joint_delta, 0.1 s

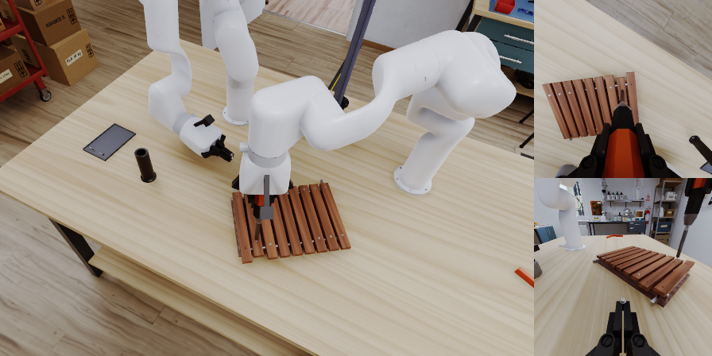R joints -57 18 26 155 60 74 -168, 321 -241 79, 10 97 -22, 99 -10 -1, 2. L joints 12 27 32 81 -13 76 -107, 534 -26 254, -1 -2 -100, 47 -88 1, 30. Camera 958 134 887, -59 -21 -78, -42 90 8

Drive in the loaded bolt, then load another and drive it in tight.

R500500500500500500500498 L498498500508500494500470
